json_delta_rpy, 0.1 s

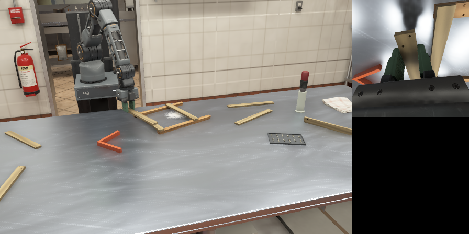R 433 162 75, 1 0 -100, -42 91 -1, 26. Base. Camera 1878 52 638, -89 22 -40, 25 97 -2

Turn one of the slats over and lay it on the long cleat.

{"arm": {"position": {"x": -10.7, "y": 20.3, "z": 1.2}, "rotation": {"roll": 0.0, "pitch": -0.1, "yaw": -1.3}, "grip": 0.00}}
